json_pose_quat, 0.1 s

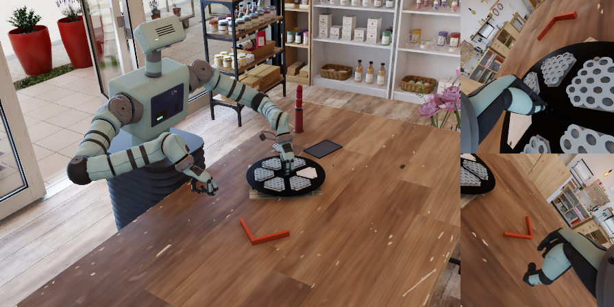R 504 -260 147, 0 0 -100, 98 18 0, 18, tips 14 18 91, 14 60 92, 5 36 62. L 574 151 40, 0 0 -100, -81 59 0, 0, tips 12 -37 104, 14 -43 105, 6 -36 60. Base. Camera 1389 -1215 1007, -55 68 -48, 80 59 -7
{"right": {"position": [0.504, -0.260, 0.147], "rotation": [0.000, 0.642, 0.767, 0.001], "gripper": 0.018, "thumb": [0.014, 0.018, 0.091], "index": [0.014, 0.060, 0.092], "middle": [0.005, 0.036, 0.062]}, "left": {"position": [0.574, 0.151, 0.040], "rotation": [0.001, 0.453, -0.892, -0.002], "gripper": 0.000, "thumb": [0.012, -0.037, 0.104], "index": [0.014, -0.043, 0.105], "middle": [0.006, -0.036, 0.060]}, "base": [0.000, 0.000, 0.000]}

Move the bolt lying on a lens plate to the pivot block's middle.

{"right": {"position": [0.504, -0.260, 0.148], "thumb": [0.013, 0.018, 0.091], "middle": [0.005, 0.036, 0.063]}, "left": {"position": [0.573, 0.151, 0.040], "rotation": [0.002, 0.409, -0.912, -0.002], "thumb": [0.013, -0.038, 0.104], "index": [0.014, -0.041, 0.105]}}
